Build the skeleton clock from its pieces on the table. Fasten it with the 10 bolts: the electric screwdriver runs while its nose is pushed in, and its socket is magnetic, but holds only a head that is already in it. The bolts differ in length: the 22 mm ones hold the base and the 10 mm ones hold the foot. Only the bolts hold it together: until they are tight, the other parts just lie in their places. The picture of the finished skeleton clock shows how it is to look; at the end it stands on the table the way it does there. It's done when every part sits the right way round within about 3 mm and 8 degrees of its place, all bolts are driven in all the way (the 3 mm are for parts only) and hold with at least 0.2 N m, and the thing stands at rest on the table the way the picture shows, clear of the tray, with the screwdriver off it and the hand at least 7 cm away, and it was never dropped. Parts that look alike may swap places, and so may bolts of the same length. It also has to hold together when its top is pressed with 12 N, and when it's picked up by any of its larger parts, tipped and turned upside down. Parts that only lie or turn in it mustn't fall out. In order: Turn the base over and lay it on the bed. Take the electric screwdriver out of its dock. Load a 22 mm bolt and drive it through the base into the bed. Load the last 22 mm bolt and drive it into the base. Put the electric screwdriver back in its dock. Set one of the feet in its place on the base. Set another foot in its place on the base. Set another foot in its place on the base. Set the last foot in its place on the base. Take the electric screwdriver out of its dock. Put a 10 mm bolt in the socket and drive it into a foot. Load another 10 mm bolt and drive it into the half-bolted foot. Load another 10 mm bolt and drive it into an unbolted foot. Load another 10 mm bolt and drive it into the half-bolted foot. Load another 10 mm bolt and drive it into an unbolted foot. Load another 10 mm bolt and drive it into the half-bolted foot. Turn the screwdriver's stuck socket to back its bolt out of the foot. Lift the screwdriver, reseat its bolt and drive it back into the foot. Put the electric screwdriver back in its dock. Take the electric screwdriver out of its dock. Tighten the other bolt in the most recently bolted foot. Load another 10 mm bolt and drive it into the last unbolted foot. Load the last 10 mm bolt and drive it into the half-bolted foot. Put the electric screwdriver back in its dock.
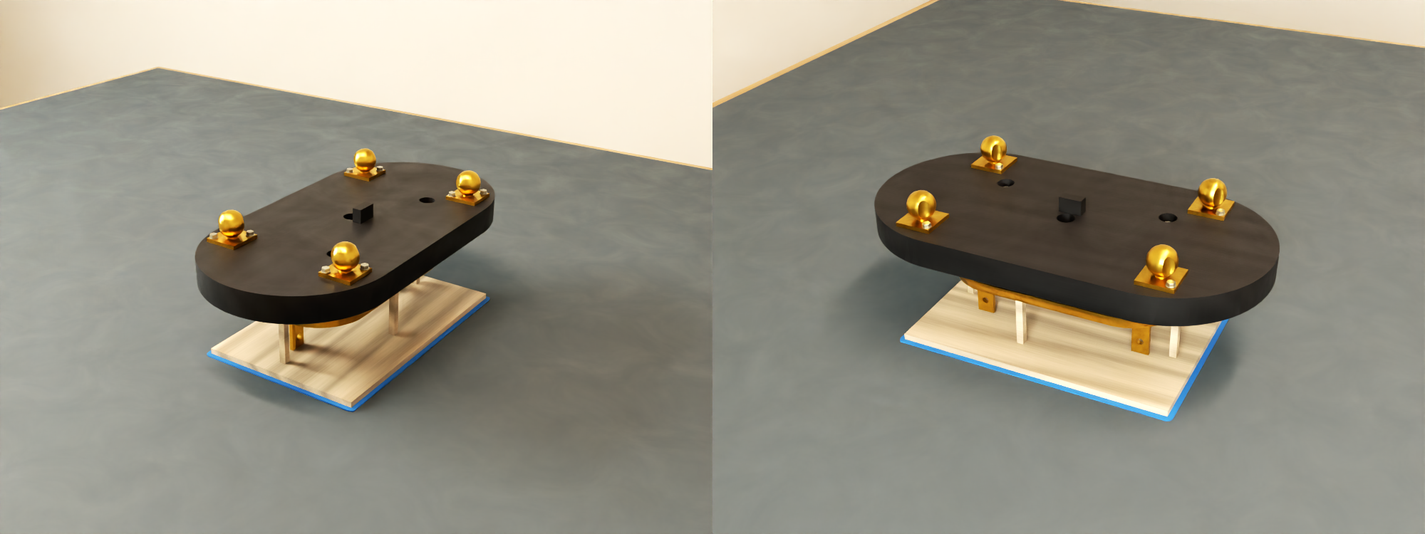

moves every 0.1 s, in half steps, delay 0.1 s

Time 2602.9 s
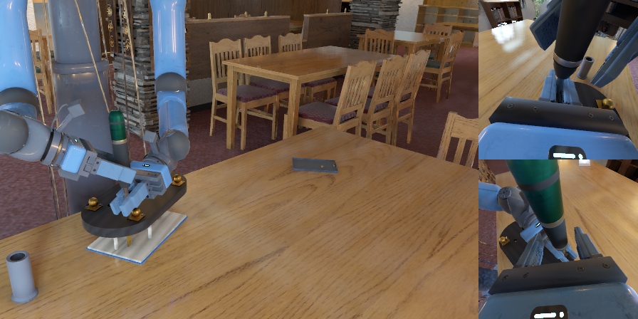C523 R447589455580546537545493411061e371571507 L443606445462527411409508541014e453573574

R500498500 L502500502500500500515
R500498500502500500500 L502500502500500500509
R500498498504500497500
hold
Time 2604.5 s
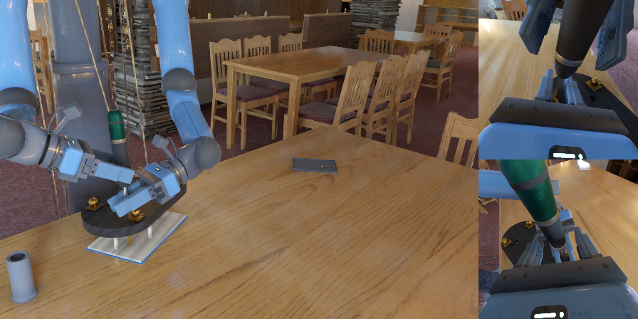C523 R447588454582543539545494411061e371571506 L440607448422532446445509583023e462566553

L495500509502526498500
hold
hold
hold
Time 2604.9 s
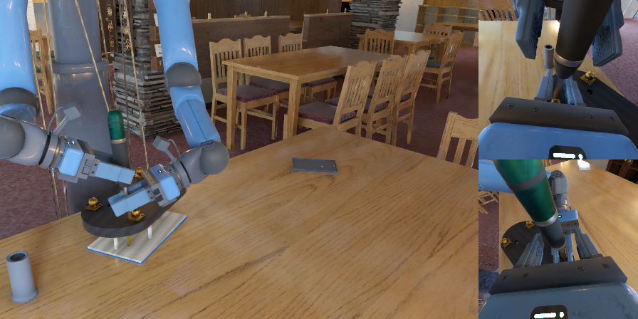C523 R447589454582543539545495411061e371571506 L439607450414533460461509592023e465561545

hold
hold
hold
hold
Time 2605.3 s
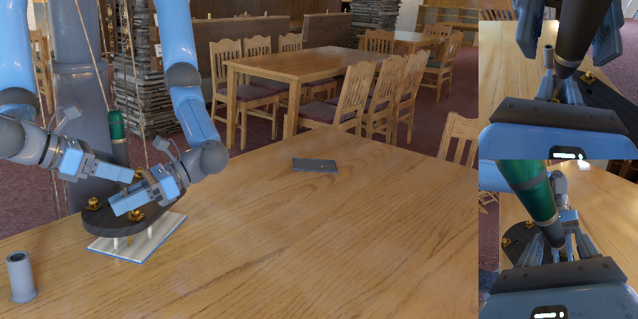C523 R447588454582543539545495411061e371571506 L439607450415533460461509591023e465561545

hold
hold
hold
hold
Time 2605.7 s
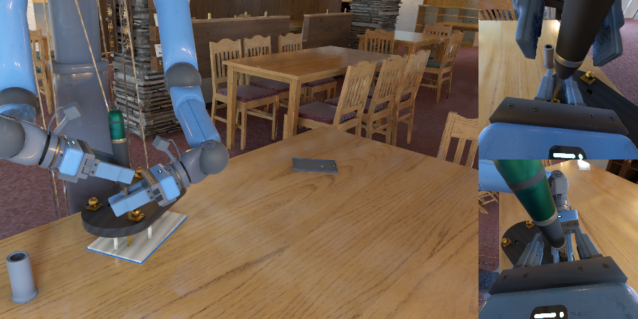C523 R447589454582543539545495411061e371571506 L439607450415533460461509591023e465561545

hold
hold
hold
hold
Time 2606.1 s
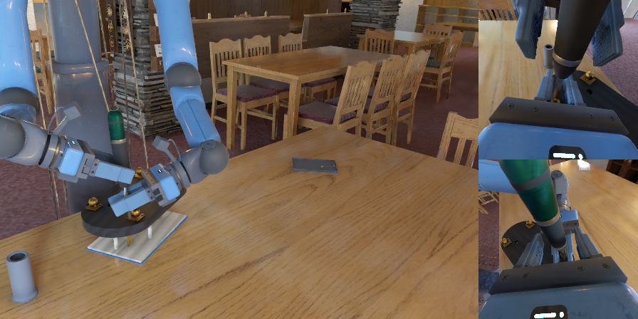C523 R447589454582543539545495411061e371571506 L439607450415533460460508591023e465561545

hold
hold
hold
hold
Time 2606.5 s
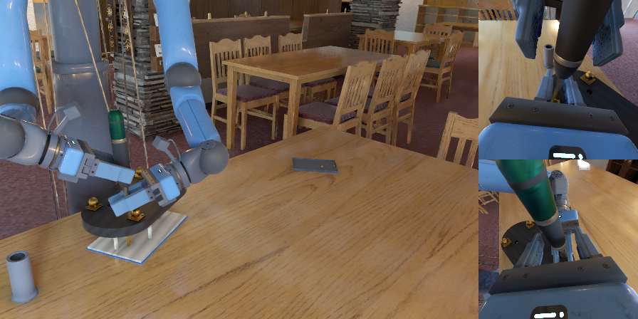C523 R447588454582543539545495411061e371571506 L439607450415533460460509591023e465561545

hold
hold
hold
hold
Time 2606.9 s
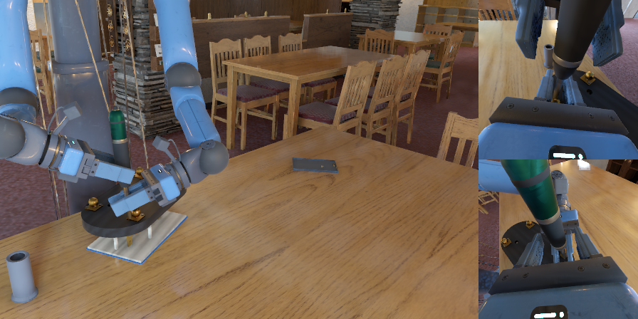C523 R447589454582543539545495411061e371571506 L439607450415533460460509591023e465561545

hold
hold
hold
hold
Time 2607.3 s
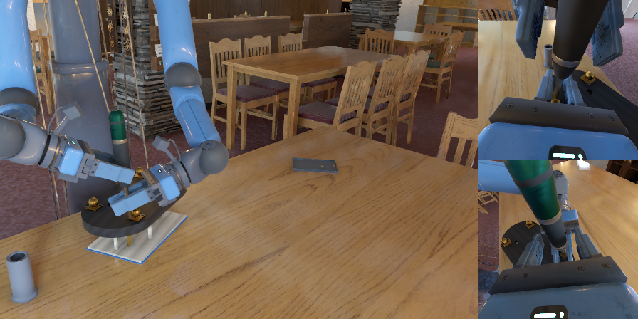C523 R447589454582543539545495411061e371571506 L439607450415533460460509591023e465561545

hold
hold
hold
hold
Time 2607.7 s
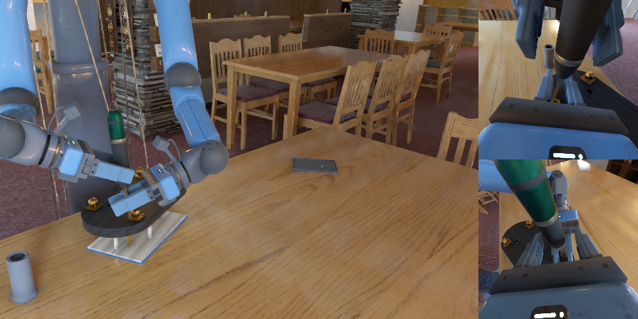C523 R447589454582543539545495411061e371571506 L439607450415533460460509591023e465561545

hold
hold
hold
L500498500
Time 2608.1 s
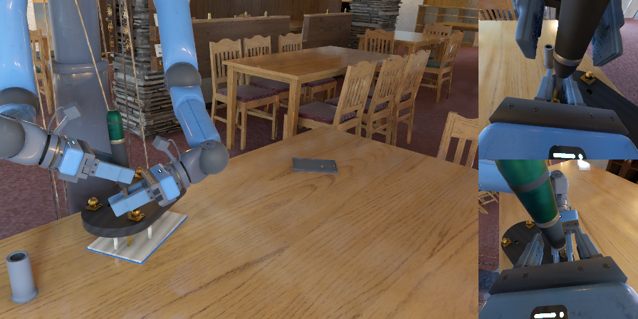C523 R447589454582543539545495411061e371571506 L439607450415533460460509591023e465561545

L500498500500500500477
hold
hold
hold
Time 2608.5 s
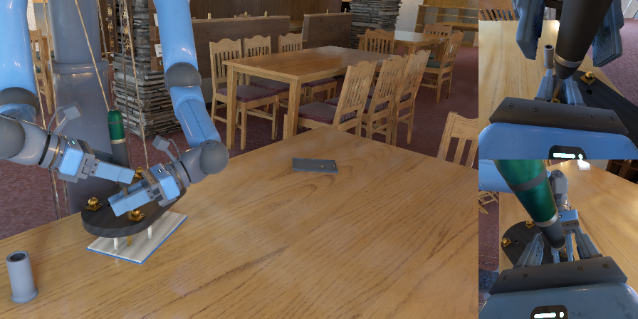C523 R447589454582543539545495411061e371571506 L439606450415533460460508591023e465561545

hold
hold
hold
hold
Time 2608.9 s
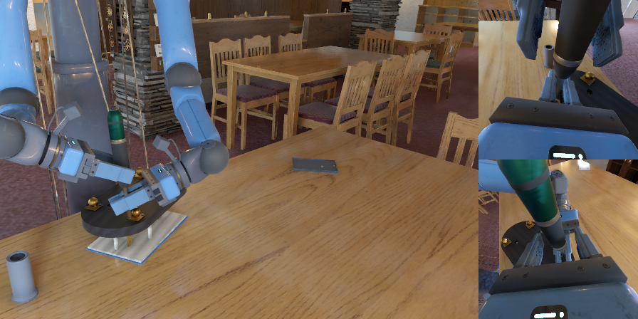C523 R447589454582543539545495411061e371571506 L439606450415533460460509591014e465561545

hold
L500500500502494502500
L502500498500486502500
L501500496500482500500
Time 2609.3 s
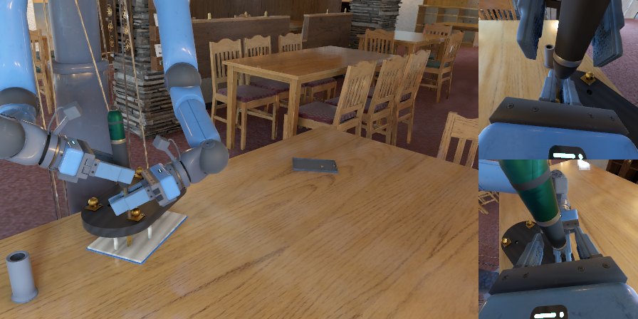C523 R447589454582543539545495411061e371571506 L439606449415533458459508591014e465562546

L503500495500480500500
L503498495500480500500
L503498495500480500500
L504498497500480500500
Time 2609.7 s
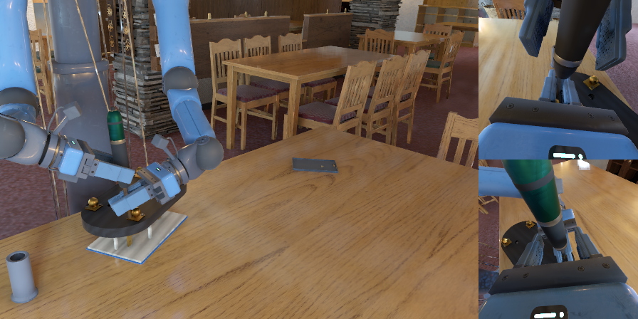C523 R447589454582543539545495411061e371571506 L439606448422533447446508584014e462566553

L506498497498482502500
L506498497498482502500
L505500495500480500500
L505500495500480500500
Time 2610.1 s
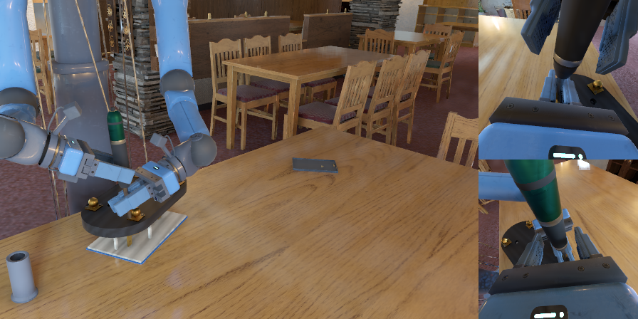C523 R447588454582543539545495411061e371571506 L440606447430532436435508575014e460569559

L506500497500480500500
L506500497500480500500
L508500497498480500500
L506498497498482500500
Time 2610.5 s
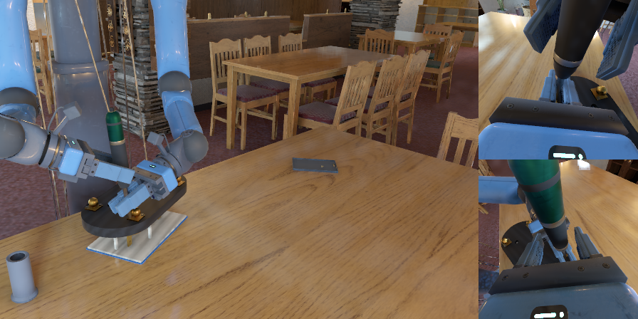C523 R447588454582543539545495411061e371571506 L441606447441533427424508565014e457571565

L506500497500482500500
L506498497500482500500
L506498497500480500500
L506500497500480500500
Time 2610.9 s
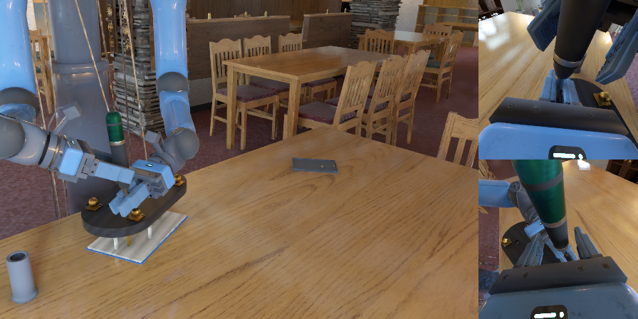C523 R447588454582543539545495411061e371571506 L442606446452533419416508553014e455572570

L506500497498482500500
L504500497498488500500
hold
hold
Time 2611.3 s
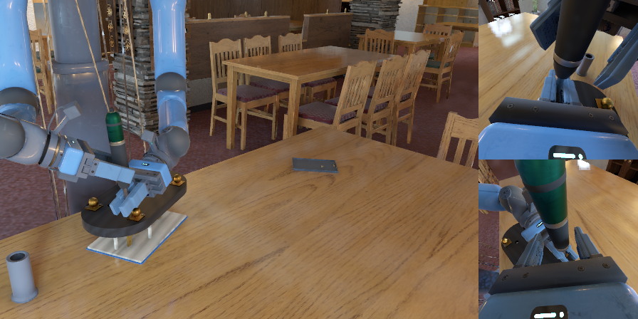C523 R447588455582543539545494411061e371571506 L443606445462532413410507542014e453573573

hold
hold
hold
hold
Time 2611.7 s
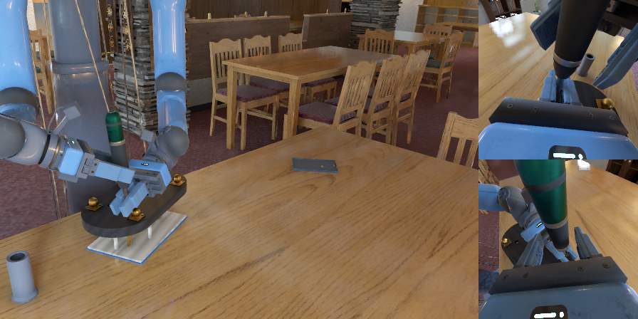C523 R447588454582543539545494411061e371571506 L443606445463533413409508542014e453573574

L502500498500500500514
R502500498502500500500 L502500500500500500509
hold
R500500498504500499500
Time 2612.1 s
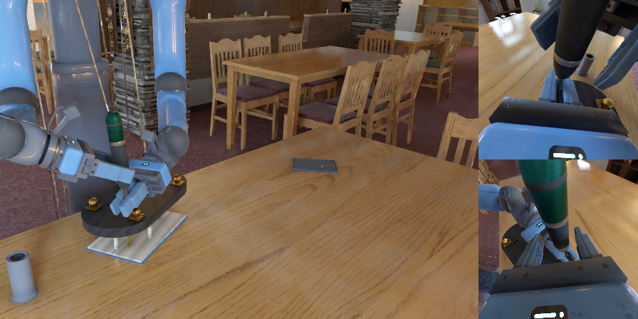C523 R447588454582543539545495411061e371571506 L443606445463533413409508542014e453573574

R499500496504500499500 L500502498500506500500
R501500496504500499500 L494502501502518500500
L492502503502528500500
R500500500502500500500 L493502505502532500500
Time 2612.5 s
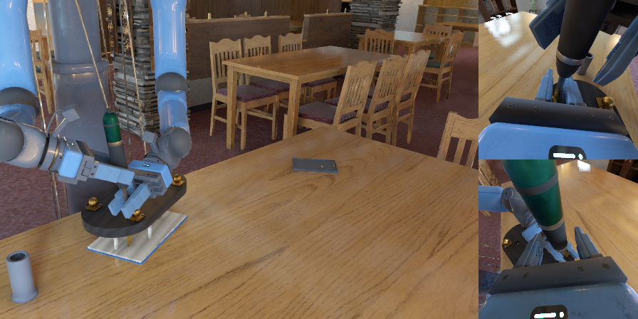C523 R447589454582541540545497411061e371571505 L443607445458533416412508547023e454572572

L491498507502532500500
L491498507504532499500
R500498500 L493500507504532501500
L495500507504532499500
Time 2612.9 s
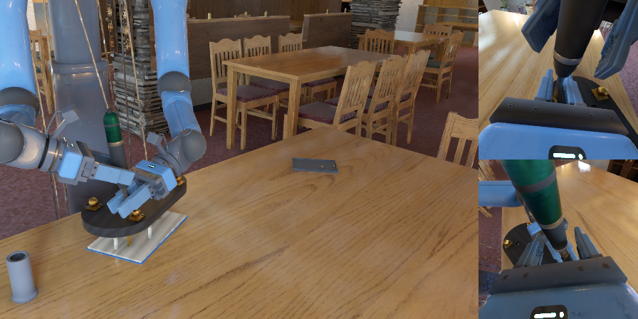C523 R447589454582541540545498411061e371571505 L441607447439535429426507567023e457570564

L495500509504532499500
L493500509502532500500
L495500507502532500500
L495498507504532499500
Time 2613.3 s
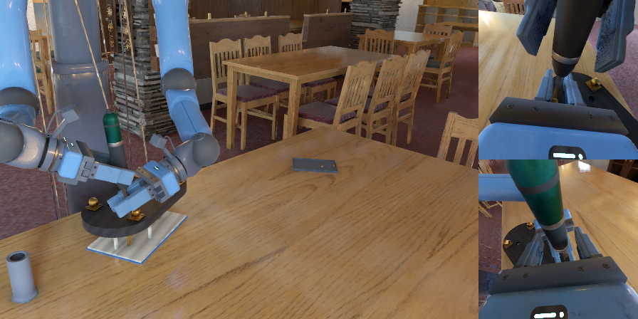C523 R447589453582541540545498411061e371571505 L439607448424536446444506583023e462566554

L495498507504528499500
hold
L500500502500504500500
hold
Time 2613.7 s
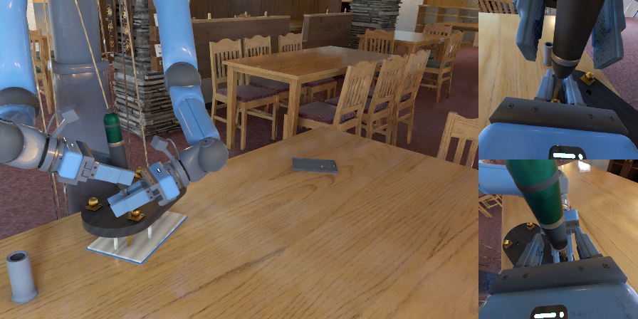C523 R447589453582541540545498411061e371571505 L439607449415537461460504592023e465561544

hold
hold
hold
hold
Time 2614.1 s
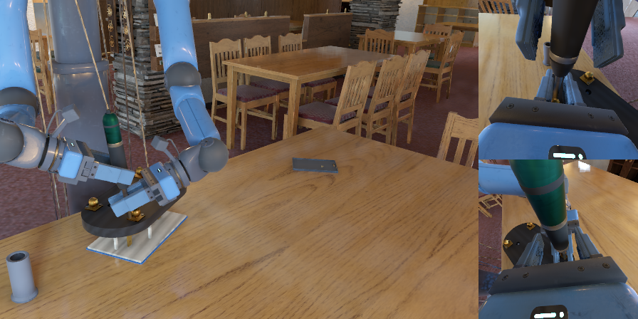C523 R447588454582541540545498411061e371571505 L439607450415536462460504592023e465561544

hold
hold
hold
hold
